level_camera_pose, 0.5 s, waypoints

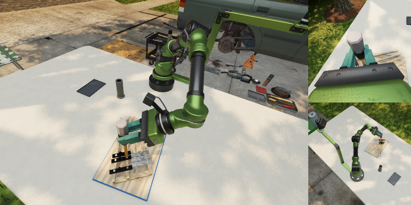R -62 373 235, -86 51 -1, -1 0 100, 29. Camera 562, 6 69 72, 100 -8 0
R485593309414551499499500600029

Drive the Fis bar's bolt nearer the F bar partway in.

R485595309414551499499500600000
